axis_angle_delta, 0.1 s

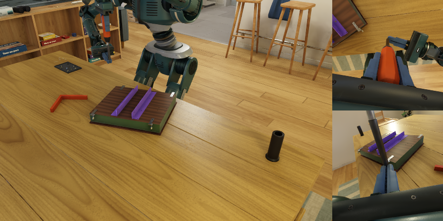R 327 -60 133, 34 91 -23, 94 -35 0, 1. L 332 -49 302, 0 0 -100, -33 -94 0, 30. Base. Camera 1159 1033 661, -65 -55 -52, -65 76 0

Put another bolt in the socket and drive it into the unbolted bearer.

right position: 0.0 0.0 0.0; gripper: 0.7
left position: 0.0 0.0 0.1; rotation: -0.36 -0.93 -0.01 0.1; gripper: 0.1
base: 0.0 0.0 0.0
